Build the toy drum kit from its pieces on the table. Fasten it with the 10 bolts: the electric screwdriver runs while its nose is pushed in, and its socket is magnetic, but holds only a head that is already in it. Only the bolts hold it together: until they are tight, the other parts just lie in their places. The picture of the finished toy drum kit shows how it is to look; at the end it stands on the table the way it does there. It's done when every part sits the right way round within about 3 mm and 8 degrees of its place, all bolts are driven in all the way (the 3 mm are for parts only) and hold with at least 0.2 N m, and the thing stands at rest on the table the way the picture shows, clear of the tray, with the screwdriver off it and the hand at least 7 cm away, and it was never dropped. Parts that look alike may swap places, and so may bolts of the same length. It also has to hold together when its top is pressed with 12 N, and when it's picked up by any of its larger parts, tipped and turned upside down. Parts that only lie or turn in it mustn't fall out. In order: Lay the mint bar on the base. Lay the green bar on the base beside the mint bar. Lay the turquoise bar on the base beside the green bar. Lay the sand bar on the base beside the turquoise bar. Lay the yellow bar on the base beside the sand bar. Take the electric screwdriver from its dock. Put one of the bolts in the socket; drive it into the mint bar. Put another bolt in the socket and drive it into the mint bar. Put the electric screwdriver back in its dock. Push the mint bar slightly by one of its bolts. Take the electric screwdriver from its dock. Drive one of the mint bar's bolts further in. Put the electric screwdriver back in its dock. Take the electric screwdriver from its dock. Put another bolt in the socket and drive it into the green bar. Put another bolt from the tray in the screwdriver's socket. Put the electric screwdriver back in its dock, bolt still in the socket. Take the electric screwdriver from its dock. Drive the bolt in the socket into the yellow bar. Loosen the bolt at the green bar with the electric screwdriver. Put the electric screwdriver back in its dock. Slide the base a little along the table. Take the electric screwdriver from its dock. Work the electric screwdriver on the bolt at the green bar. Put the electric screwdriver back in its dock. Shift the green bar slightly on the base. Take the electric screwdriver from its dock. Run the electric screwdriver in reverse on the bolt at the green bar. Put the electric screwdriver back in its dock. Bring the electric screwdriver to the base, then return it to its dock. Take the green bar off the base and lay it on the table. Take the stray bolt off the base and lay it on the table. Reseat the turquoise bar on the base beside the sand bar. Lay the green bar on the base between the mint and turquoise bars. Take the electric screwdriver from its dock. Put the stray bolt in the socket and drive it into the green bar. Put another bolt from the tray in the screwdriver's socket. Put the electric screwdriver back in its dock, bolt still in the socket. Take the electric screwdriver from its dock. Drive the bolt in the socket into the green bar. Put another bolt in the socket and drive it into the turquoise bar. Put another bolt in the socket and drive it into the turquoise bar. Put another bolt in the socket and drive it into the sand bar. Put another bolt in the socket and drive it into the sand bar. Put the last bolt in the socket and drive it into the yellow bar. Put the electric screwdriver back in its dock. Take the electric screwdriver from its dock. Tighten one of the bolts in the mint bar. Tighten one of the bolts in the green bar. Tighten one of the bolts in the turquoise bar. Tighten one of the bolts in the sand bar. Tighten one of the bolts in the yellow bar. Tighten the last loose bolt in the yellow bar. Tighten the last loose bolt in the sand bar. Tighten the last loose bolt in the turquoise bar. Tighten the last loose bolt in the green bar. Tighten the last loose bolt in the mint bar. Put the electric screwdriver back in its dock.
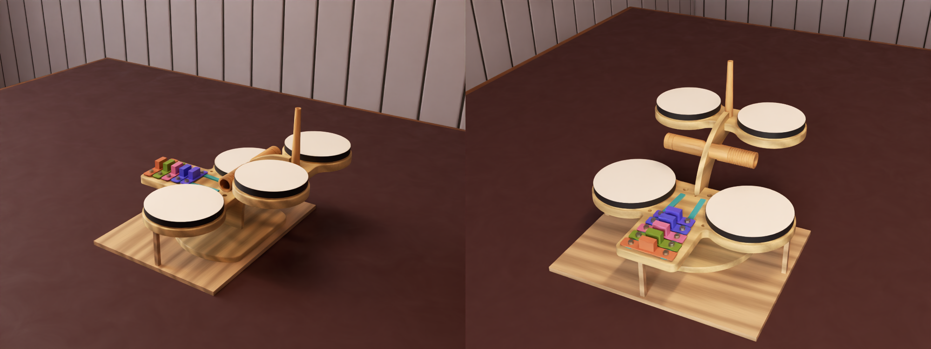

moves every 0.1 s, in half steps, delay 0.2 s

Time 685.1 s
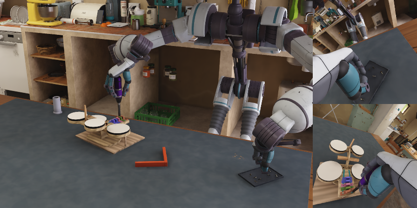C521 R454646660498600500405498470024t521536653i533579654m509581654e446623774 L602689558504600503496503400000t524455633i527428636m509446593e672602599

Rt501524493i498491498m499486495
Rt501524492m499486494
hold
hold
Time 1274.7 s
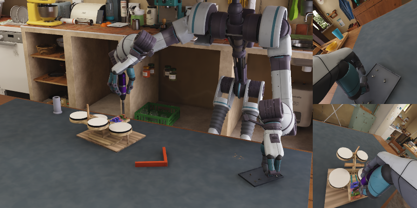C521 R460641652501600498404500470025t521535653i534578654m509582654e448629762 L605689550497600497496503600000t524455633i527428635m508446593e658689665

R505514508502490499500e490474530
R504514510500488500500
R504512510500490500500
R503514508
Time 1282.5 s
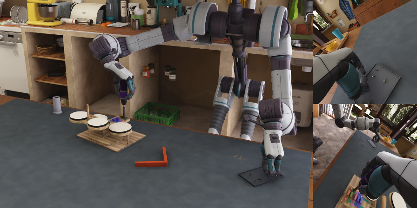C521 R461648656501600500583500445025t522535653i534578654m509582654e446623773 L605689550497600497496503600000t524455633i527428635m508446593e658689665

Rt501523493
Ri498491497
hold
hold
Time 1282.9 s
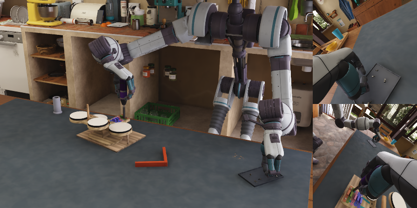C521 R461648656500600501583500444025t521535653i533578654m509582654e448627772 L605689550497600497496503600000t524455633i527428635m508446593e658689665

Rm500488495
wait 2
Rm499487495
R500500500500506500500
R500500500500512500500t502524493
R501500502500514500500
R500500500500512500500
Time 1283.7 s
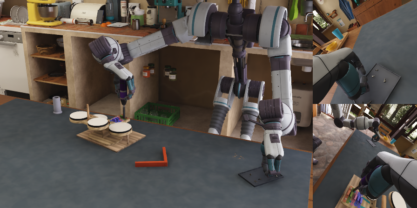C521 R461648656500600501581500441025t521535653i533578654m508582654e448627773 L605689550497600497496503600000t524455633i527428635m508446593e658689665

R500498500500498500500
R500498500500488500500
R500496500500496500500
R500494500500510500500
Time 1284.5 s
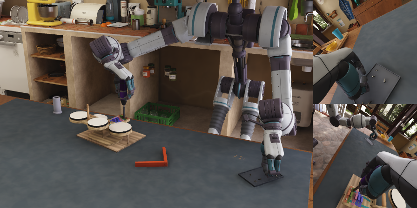C521 R461648657500600501581500441025t521535653i533578654m508582654e448627773 L605688550497600497496503600000t524455633i527428635m508446593e658689665

R500492500498504501500t502523493
R502492503498496501500
hold
R500498500500500500500
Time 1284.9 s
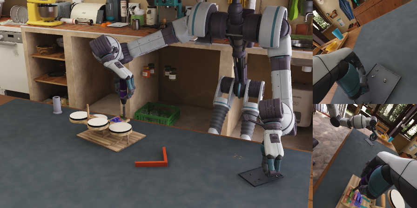C521 R461646657500600500580500440025t522535653i533578654m508582654e448627773 L605688550497600497496503600000t524455633i527428635m508446593e658689665

hold
hold
hold
Rt501524493
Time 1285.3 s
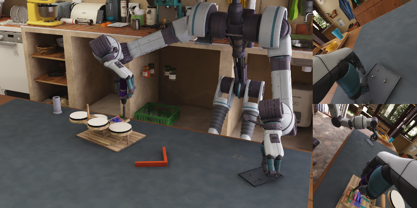C521 R461647657500600500580500440025t522535653i533578654m508582654e448627773 L605689550497600497496503600000t524455633i527428635m508446593e658689665

hold
hold
Rt501523493
hold
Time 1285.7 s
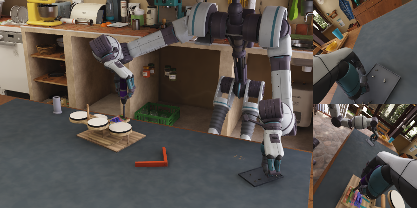C521 R461647657500600500580500440025t521535653i533578654m508582654e448627773 L605689550497600497496503600000t524455633i527428635m508446593e658689665

hold
R500498500500502500500
R500496500502510499500
R500492500502518499500
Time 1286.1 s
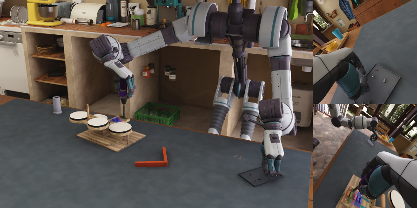C521 R461647656500600501580500440025t521535653i533578654m508582654e448627773 L605689550497600497496503600000t524455633i527428635m508446593e658689665

R498486501499532498500
R498482501499546498500
R501482502499556498500
R503484501499560498500
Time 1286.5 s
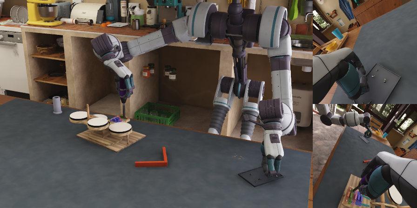C521 R460645656501600501565500424025t521535653i533578654m508582654e447624779 L605689550497600497496503600000t524455633i527428635m508446593e658689665

R502486499497562499500
R501488497498562501500
R502492499498562501500
R502494499498562501500
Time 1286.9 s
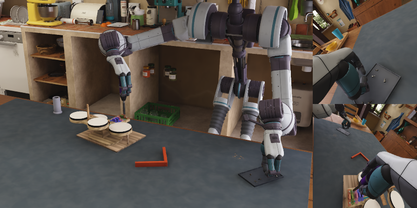C521 R461642656502600501526500403025t521535653i533578654m508582654e447618789 L605689550497600497496503600000t524455633i527428635m508446593e658689665

R502496499498560501500
R502496499498558501500
R503498498500560500500
R503500498500562500500
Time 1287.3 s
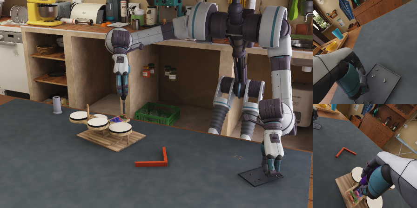C521 R461642656502600499478500403025t521535653i533578654m508582654e447615792 L605689550497600497496503600000t524455633i527428635m508446593e658689665

R501498497499562503500
R502498499499562503500
R502498499501562502500
R501498497501562502500
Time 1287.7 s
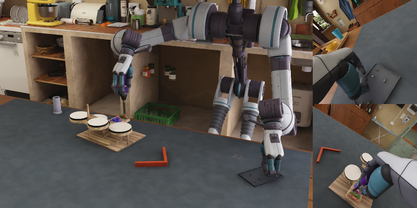C521 R461642655502600498442499419025t521535653i533578654m508582654e448622786 L605689550497600497496503600000t524455633i527428635m508446593e658689665

R498496497501558502500
R498496497503552501500
R500498500503542501500e500512443
R502498499504530502500e491486463
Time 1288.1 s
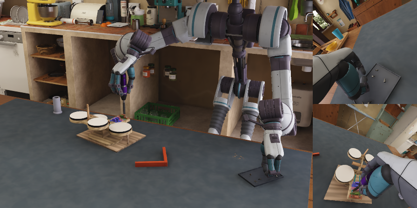C521 R461642655502600497412500453025t521535653i533578654m508582654e450631772 L605689550497600497496503600000t524455633i527428635m508446593e658689665

R501496502502516503500
R500496500501506502500
hold
R500498500
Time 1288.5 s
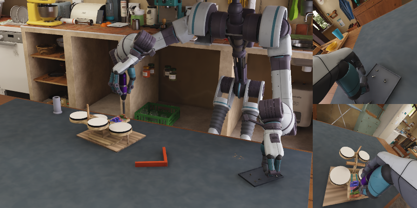C521 R461641655500600498407499462025t521535653i533578654m508582654e449629768 L605689550497600497496503600000t524455633i527428635m508446593e658689665

hold
hold
Rt500523493
hold
hold
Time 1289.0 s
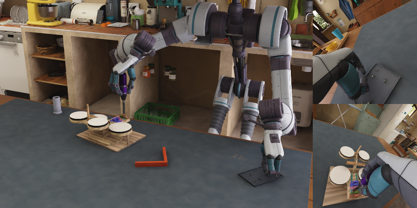C521 R461641655500600498408499462025t521535653i533578654m508582654e449629767 L605689550497600497496503600000t524455633i527428635m508446593e658689665

Rt501523493
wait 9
Rt502523493
hold
hold
hold
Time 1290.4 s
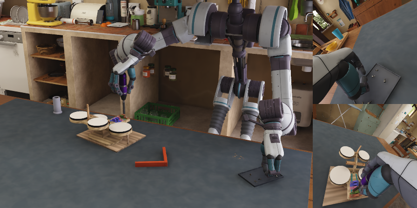C521 R461642655500600498408499462025t521535653i533578654m508582654e449629767 L605689550497600497496503600000t524455633i527428635m508446593e658689665

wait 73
Rt502523493
hold
hold
hold
hold
Ri498490497
hold
hold
hold
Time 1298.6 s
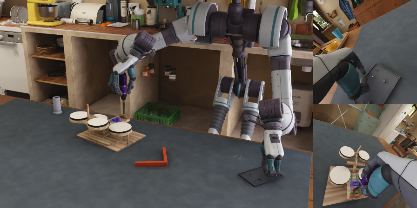C521 R461641655500600498408499462025t521535653i533578654m508582654e449629767 L605689550497600497496503600000t524455633i527428635m508446593e658689665

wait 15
R500498500500498500500
R498496501500490500500
R495494503500480500500
R490492506500468500500
R485490507500454500500e486448572
R480492510500438500500
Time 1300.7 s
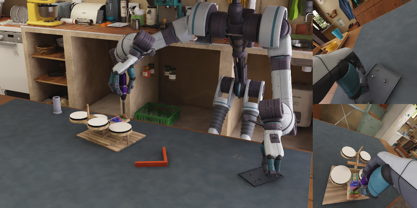C521 R460641655500600498412499453025t521535653i533578654m508582654e448626773 L605689550497600497496503600000t524455633i527428635m508446593e658689665

R476490510499430498500
R474492511499426498500
R475490509497426499500
R476492508494434499500
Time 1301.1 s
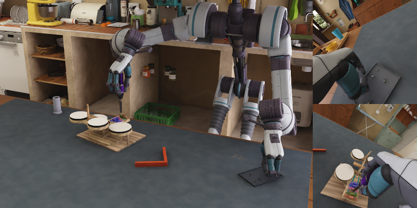C521 R456640657501600500441500419025t521535653i533578654m508582654e446612790 L605689550496600497496503600000t524455633i527428635m508446593e658689665

R480492505496448498500
R486496504497462499500
R491498501499476498500
R496500500499488498500
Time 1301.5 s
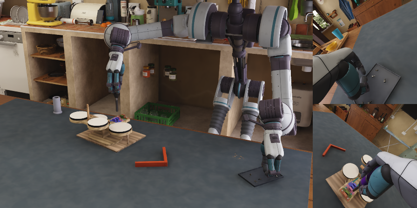C521 R452639658501600499480499402025t521535653i533578654m508582654e446602798 L605689550497600497496503600000t524455633i527428635m508446593e658689665

hold
hold
R501496502
hold
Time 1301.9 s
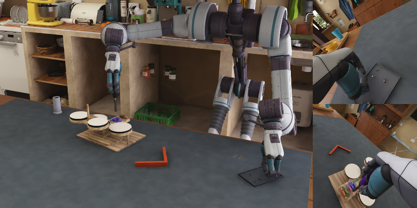C521 R451640658502600499489499401025t521535653i533578654m508582654e446602798 L605689550497600497496503600000t524455633i527428635m508446593e658689665

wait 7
Rt501523493
hold
hold
hold
hold
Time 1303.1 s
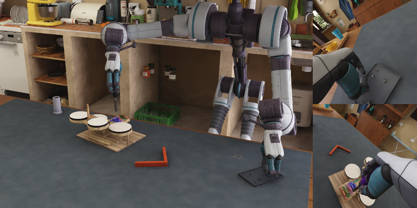C521 R451640659502600499488499401025t521535653i533578654m508582654e446601798 L605689550497600497496503600000t524455633i527428635m508446593e658689665

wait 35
Rt500523493
hold
hold
Rt501523493i499491497
hold
hold
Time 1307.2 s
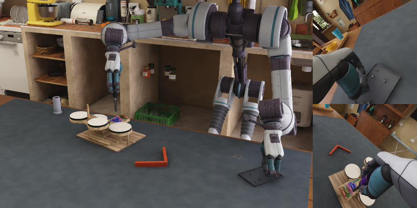C521 R451640659502600499488499401025t520535653i533578654m508582654e446601798 L605689550497600497496503600000t524455633i527428635m508446593e658689665

hold
Rt502523493
hold
hold
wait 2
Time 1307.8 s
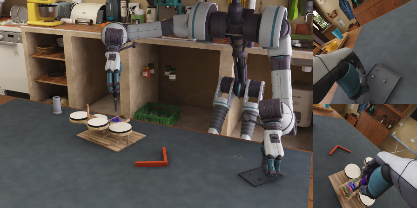C521 R451640659502600499488499401024t520535653i533578654m508582654e446601798 L605689550497600497496503600000t524455633i527428635m508446593e658689665

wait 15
Rt502523493
hold
hold
hold
hold
hold
hold
hold
Rt503524493
hold
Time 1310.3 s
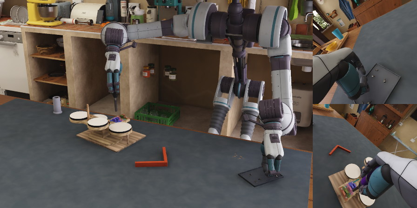C521 R451640659502600499488499401024t521535653i533578654m508582654e446601798 L605689550497600497496503600000t524455633i527428635m508446593e658689665

hold
hold
Rt501523493i498490497
hold
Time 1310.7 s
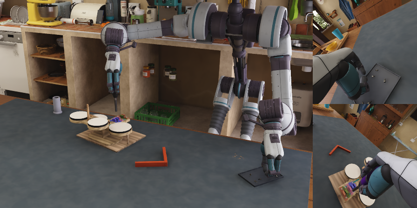C521 R451640659502600499488499401025t522535653i533578654m508582654e446601798 L605689550497600497496503600000t524455633i527428635m508446593e658689665

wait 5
R506500499
R517504497
R528510492
R535512488
R535514488
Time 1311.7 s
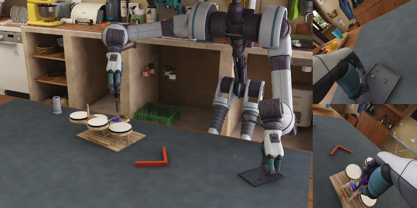C521 R455641657502600499488499401025t521535653i533578654m508582654e446603797 L605689550497600497496503600000t524455633i527428635m508446593e658689665

R530516488
R518516496
R507516500
R499510503
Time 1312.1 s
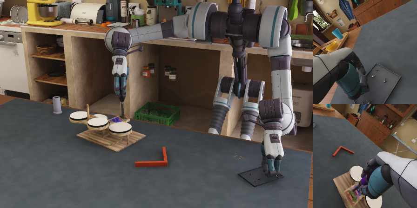C521 R460645655502600499488499401025t522535653i533578654m508582654e446609794 L605689550497600497496503600000t524455633i527428635m508446593e658689665

R498506501
hold
Rt500523493
hold
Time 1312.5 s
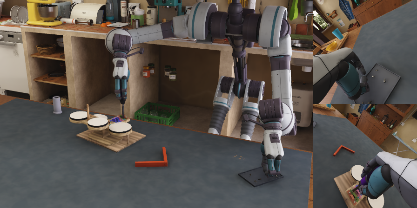C521 R460647656502600499488499401025t521535653i533578654m508582654e446609795 L605689550497600497496503600000t524455633i527428635m508446593e658689665

hold
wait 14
R501498502
hold
hold
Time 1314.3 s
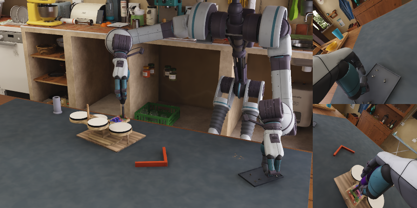C521 R460647656502600499488499401024t521535653i533578654m508582654e446609795 L605689550497600497496503600000t524455633i527428635m508446593e658689665

hold
hold
hold
Rt501524493
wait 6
Rt502523493
hold
hold
hold
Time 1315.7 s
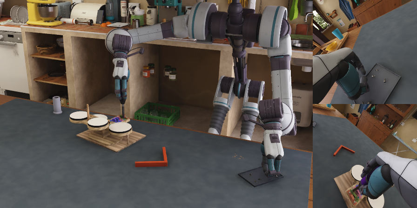C521 R460647656502600499488499401025t521535653i533578654m508582654e446608795 L605689550497600497496503600000t524455633i527428635m508446593e658689665

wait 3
R503498501
R503500501
hold
R500500500
R500500500
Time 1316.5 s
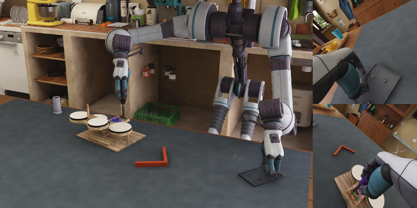C521 R460647656502600499488499401025t521535653i533578654m508582654e446609795 L605689550497600497496503600000t524455633i527428635m508446593e658689665

R500500500
R500500500
Rt501524493
R500502500
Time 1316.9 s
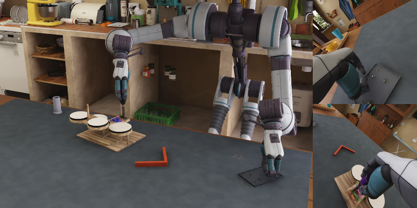C521 R460647656502600499488499401025t521535653i533578654m508582654e446609795 L605689550497600497496503600000t524455633i527428635m508446593e658689665

hold
hold
hold
hold
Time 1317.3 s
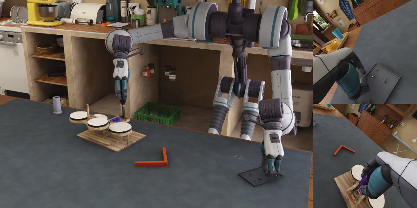C521 R460647656502600499488499401024t521535653i533578654m508582654e446609795 L605689550497600497496503600000t524455633i527428635m508446593e658689665

Ri499491497e502510499
hold
hold
R500500500
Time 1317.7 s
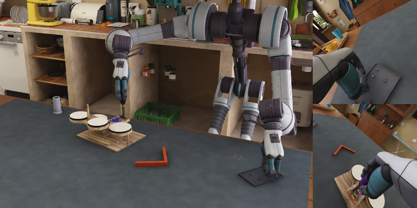C521 R460647656502600499488499401024t521535653i533578654m508582654e446610795 L605689550497600497496503600000t524455633i527428635m508446593e658689665

hold
hold
hold
hold
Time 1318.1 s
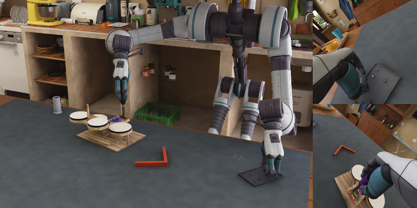C521 R460647656502600499488499401024t521535653i534578654m508582654e446610795 L605689550497600497496503600000t524455633i527428635m508446593e658689665

hold
hold
hold
hold
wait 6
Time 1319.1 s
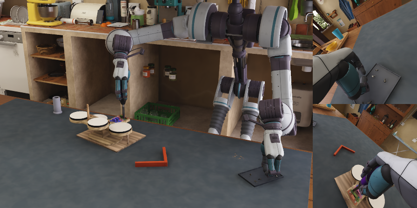C521 R460647656502600499488499401024t521535653i534578654m508582654e446610795 L605689550497600497496503600000t524455633i527428635m508446593e658689665

hold
hold
hold
hold
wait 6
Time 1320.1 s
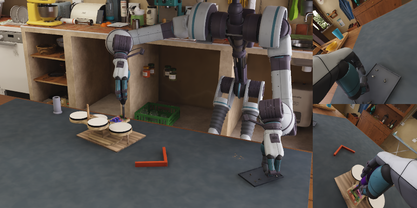C521 R460647656502600499488499401024t521535653i534578654m508582654e446610795 L605689550497600497496503600000t524455633i527428635m508446593e658689665

hold
hold
hold
hold
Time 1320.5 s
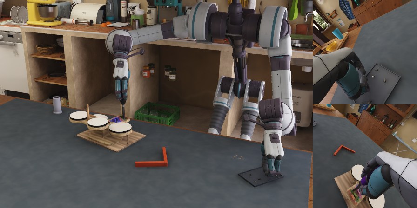C521 R460647656502600499488499401024t521535653i534578654m508582654e446610795 L605689550497600497496503600000t524455633i527428635m508446593e658689665

hold
hold
hold
hold
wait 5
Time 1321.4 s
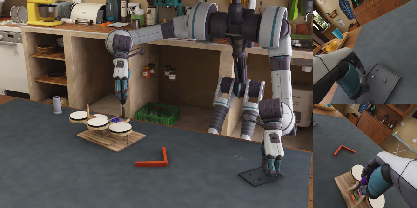C521 R460647656502600499488499401024t521535653i534578654m508582654e446610795 L605689550497600497496503600000t524455633i527428635m508446593e658689665

hold
hold
hold
hold
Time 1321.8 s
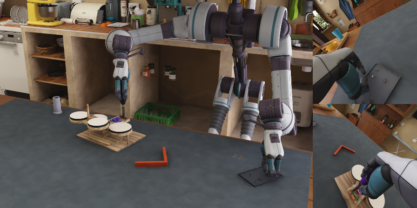C521 R460647656502600499488499401024t521535653i534578654m508582654e446610795 L605689550497600497496503600000t524455633i527428635m508446593e658689665

hold
hold
hold
hold
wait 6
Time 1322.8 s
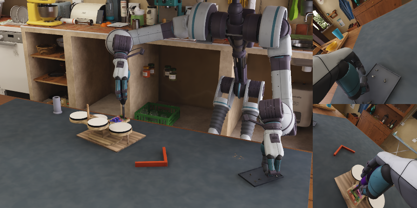C521 R460647656502600499488499401024t521535653i534578654m508582654e446610795 L605689550497600497496503600000t524455633i527428635m508446593e658689665

R500500500
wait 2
R502498499
hold
R501500502
hold
R501498502500496500500
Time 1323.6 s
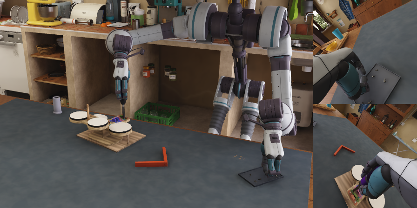C521 R460647656502600499488499401024t521535653i534578654m508582654e446610795 L605689550497600497496503600000t524455633i527428635m508446593e658689665

R499498498500488500500
R497500499500480500500
R499500498500478500500m501487495
R500500500500478500500
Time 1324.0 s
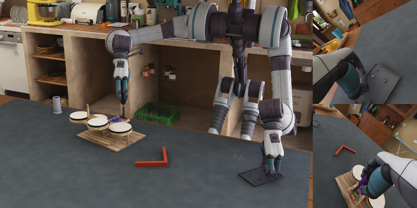C521 R460647656502600499494499400024t521535653i534578654m508582654e446610795 L605689550497600497496503600000t524455633i527428635m508446593e658689665

R502500499500478500500
R500498500500478500500
R500500500500478500500m499487495
R501500502500478500500
